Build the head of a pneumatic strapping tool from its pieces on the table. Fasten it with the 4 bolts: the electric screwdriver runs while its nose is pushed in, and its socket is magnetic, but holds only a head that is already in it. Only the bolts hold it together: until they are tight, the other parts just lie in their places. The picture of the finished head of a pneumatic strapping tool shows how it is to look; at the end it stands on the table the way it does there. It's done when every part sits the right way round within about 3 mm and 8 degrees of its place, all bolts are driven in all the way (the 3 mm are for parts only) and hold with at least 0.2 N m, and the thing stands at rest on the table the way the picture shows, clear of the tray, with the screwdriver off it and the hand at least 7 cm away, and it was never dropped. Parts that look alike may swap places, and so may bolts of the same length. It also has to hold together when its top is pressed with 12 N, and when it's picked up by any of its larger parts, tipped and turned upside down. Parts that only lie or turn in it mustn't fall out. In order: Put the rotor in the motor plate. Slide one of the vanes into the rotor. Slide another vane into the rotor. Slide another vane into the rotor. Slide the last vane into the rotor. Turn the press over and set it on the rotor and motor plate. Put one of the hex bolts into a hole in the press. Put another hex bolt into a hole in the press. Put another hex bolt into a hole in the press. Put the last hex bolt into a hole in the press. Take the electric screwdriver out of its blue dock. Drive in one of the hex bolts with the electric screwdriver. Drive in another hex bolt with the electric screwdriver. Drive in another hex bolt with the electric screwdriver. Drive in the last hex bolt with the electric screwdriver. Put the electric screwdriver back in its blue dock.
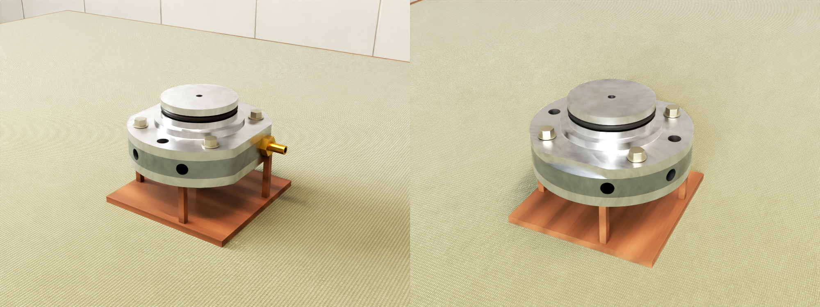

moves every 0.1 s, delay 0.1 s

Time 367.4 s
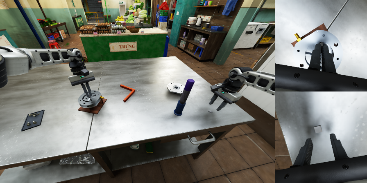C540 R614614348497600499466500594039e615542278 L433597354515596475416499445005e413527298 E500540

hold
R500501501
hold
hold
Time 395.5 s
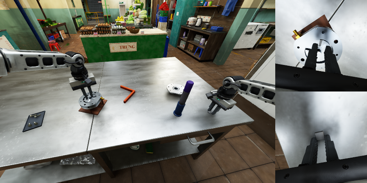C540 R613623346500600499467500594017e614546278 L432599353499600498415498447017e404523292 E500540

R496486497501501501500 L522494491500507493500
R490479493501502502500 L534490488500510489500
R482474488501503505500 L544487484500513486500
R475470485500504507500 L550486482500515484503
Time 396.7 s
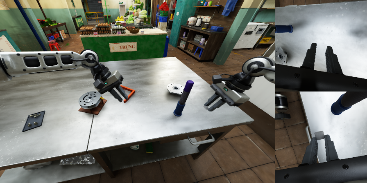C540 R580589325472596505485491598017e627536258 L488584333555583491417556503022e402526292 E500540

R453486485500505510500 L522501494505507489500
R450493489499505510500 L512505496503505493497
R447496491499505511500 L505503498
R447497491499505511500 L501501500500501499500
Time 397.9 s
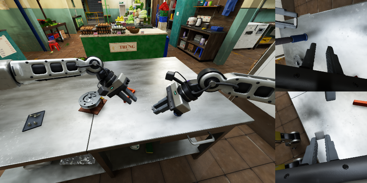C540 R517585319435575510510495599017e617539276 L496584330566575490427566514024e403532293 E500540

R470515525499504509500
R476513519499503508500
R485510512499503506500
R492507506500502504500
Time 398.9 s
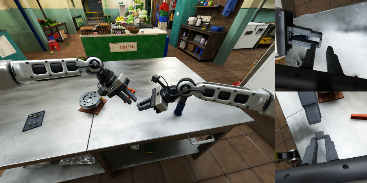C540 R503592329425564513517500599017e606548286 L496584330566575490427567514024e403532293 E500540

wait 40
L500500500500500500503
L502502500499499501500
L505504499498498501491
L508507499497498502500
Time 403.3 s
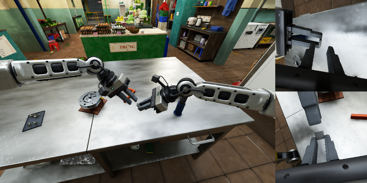C540 R503592329425564513517500599017e607548286 L497584330565575490426566513027e403532293 E500540

L509509499497498502489
L508509499497498502500
L507507499498498501500
L504504500
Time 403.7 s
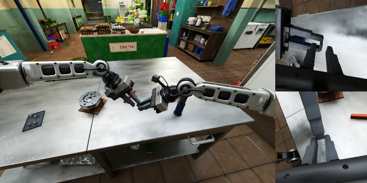C540 R503592329425565513517500599017e606548286 L500588330564576488424565508016e407532295 E500540

L502502500
hold
hold
L500500499500500500484
hold
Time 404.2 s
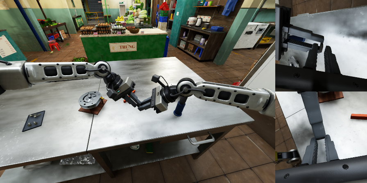C540 R503592329425564513517500599017e606548286 L501589330564576489424565507016e408533296 E500540

hold
hold
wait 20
R500500500500500500515
R500500500500500500511
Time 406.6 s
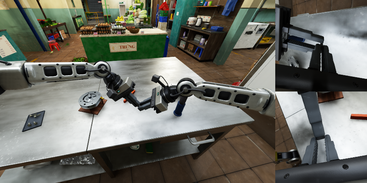C540 R503592329425564513517500599017e607548286 L501589330564576489424565507005e408533296 E500540

hold
hold
hold
R503498499 L498498500
R508496499500500499500 L494496502
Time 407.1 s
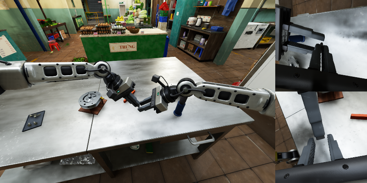C540 R504592329425564513517500599028e607548285 L501588329564576489424565507005e407533296 E500540

R514494500499500495500 L487494505503502501500
R519494501498500490500 L479495509506504503500
R524494503497500483500 L470498514509507504500
R528494504496500478500 L463501519511510505500
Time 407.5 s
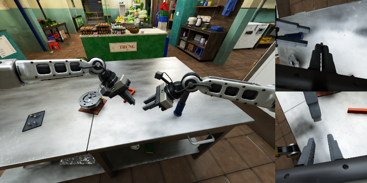C540 R510589329432572512517500599028e609545285 L494587332561579491423562514005e405532294 E500540

R529493506495500474500 L457505522513512507500
R529493507495500472500e484470516 L454508524514512508500
R529492507495500472500 L454508525514513508500
R528491507495500473500 L454508524514513508500
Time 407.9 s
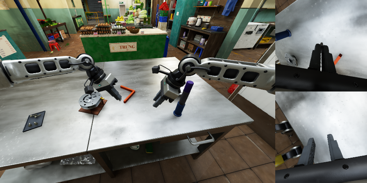C540 R523588332464593506517500598028e605536289 L475590342552585497422549539005e400533291 E500540

R525493506496500475500 L454509523514514509500
R520493505497500480500 L453507524513514509500
R513496503498500487500 L454505525512514509500
R507498502499500493500 L456505524512514510500
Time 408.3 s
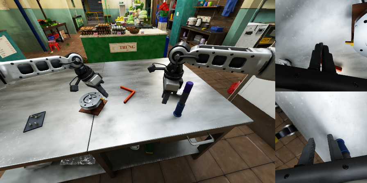C540 R533585334496600501517500598028e597527295 L455594352541591505428529563005e397533288 E500540

L459507522512515511500
R501500500500500499500 L463509519511514510500
R500500500 L472511514509512509500
L482510509507510508500
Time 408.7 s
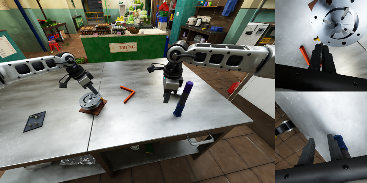C540 R534585334500600500517500598028e595526296 L438597361529595513440508580005e396534287 E500540

L492508505504507505500
L498506501502504503500
L500504500
hold
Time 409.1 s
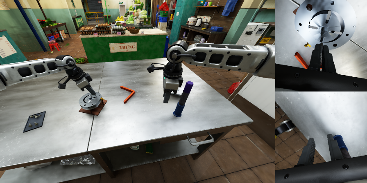C540 R534584334500600500517500598028e595526296 L435600363524596516448499585005e396535288 E500540

L500500500
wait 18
L500501500
L500502500
L500503500501500500500
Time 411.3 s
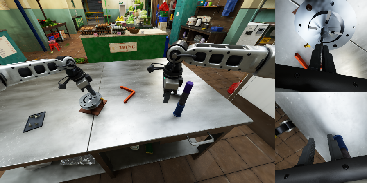C540 R534584334500600500517500598028e595526296 L435601363524596516447499585005e396535288 E500540

L499505500501499500500
L499506499
L500505500
L500505500
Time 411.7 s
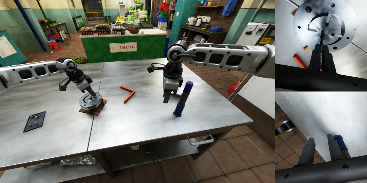C540 R534584334500600500517500598028e595526296 L435603363524596517447498585005e396536287 E500540

L499506500
L499505500
L499503499
L499502498
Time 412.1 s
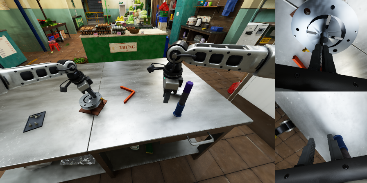C540 R534584334500600500517500598028e595526296 L435604363524596517447498585005e396537288 E500540

hold
L499501498500499501500
L498500498
L499500498498500503500
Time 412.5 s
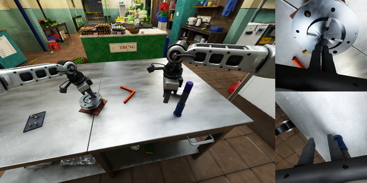C540 R534584334500600500517500598028e595526296 L434605362523596518446497584005e396537287 E500540

L500500499496500506500
L500501500494500508500
L500501500493500510500
L500501500493500510500
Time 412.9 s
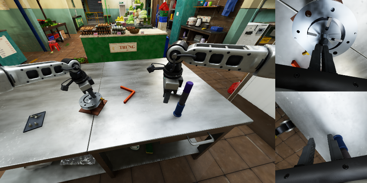C540 R534584334500600500517500598028e595526296 L434605362514598511446498584005e399536290 E500540

L500501501494500510500
L500502501495500509500
L501504501496500506500
L501505500498500503500
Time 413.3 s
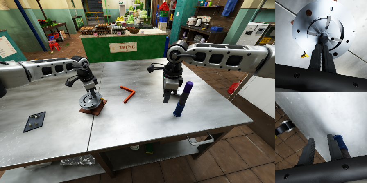C540 R534584334500600500517500598028e594526296 L434606362500600503447498585005e407535295 E500540

L501504500
hold
hold
hold
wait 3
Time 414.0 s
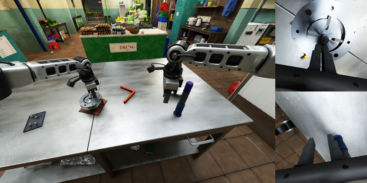C540 R534584334500600500517500598028e595526296 L435607362499600502447498585005e409535297 E500540

hold
L500500500500500500514
L500500500500500500508
hold
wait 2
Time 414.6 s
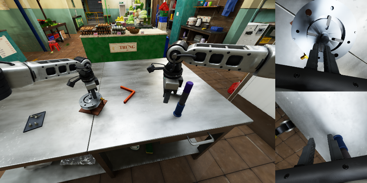C540 R534584334500600500517500598028e595526296 L435607363499600502447498585013e409535297 E500540

L500497500
L500493500
L500488500
L500485500
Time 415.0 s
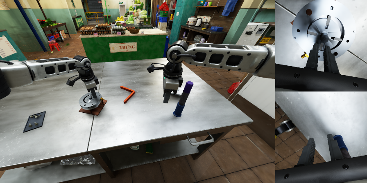C540 R534584334500600500517500598028e595526296 L435605362499600502447498585013e409535296 E500540

L501487500
L501491500
L500496500
hold
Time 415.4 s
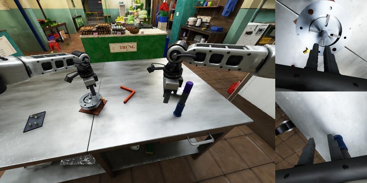C540 R534584334500600500517500598028e595526296 L435600362499600502447498585013e408532296 E500540

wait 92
L500499500
R500495500 L500494500
R500489500 L500487500
R500480500 L501475500
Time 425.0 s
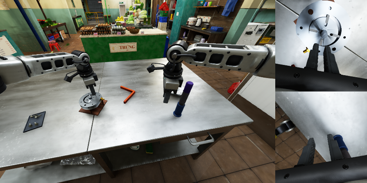C540 R534584334500600500517500598028e595525296 L435599362499600502447498585013e408532296 E500540

R500473500499500500500 L501464500499500500500
R500470499 L500454499499500499500
R499471499 L499451498
R499478499 L500455498499500500500
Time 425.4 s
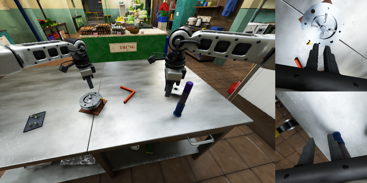C540 R534572334500600499517501598028e594520295 L435582362499600501447499585013e407523295 E500540

R500488500 L501462500499500500500
R501495500 L501474501
L500485500
L500493500
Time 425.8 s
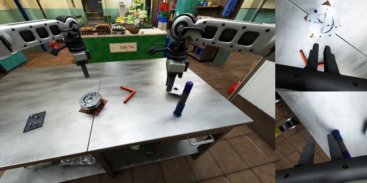C540 R534567334500600499517501599028e594518295 L435568362500600500447500585013e409519295 E500540

hold
hold
hold
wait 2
B500500498
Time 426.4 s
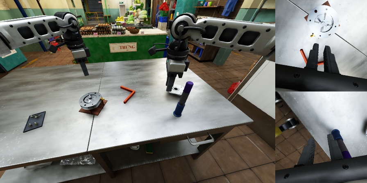C540 R534567334500600499517501599028e594518295 L435567362500600500447500585013e410518295 E500540

R502500500 L503500501 B500500493
R506500499500502500500 L508500504500502500500 B500500484
R511500497500503500500 L514500506500503500500 B500500475
R515500495500503500500 L518500507500503500500 B500500467
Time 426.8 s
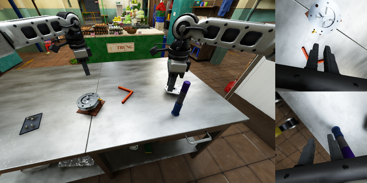C540 R536567333500600499519501598028e594518295 L438567363500600500448500586013e410518295 E500540

R515500495500504500500 L519500508500504500500 B500500460
R514500495500504500500 L518500507500504500500 B500500453
R514500496500503500500 L518500507500503500500 B500500446
R513500495500503500500 L517500506500503500500 B500500439
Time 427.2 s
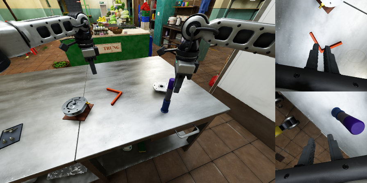C540 R542567331500600500525500597028e601519290 L446567367500600500453500588013e420519300 E500540

R512500495500503500500 L517500505500503500500 B500500434
R511500495500503500500 L515500505500503500500 B500500429
R509500496 L513500504500503500500 B500500425
R508500497500502500500 L511500503 B500500422
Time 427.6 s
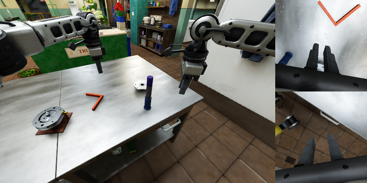C540 R547567329500600500528500596028e602520291 L452567369500600499457501590013e423519300 E500540

R507499497500502500500 L509500503501501500500 B500500420
R505499498 L507500502501501500500 B500500418
R504500498499501500500 L505499502500501500500 B500500417
L504499501500501500500 B500500417
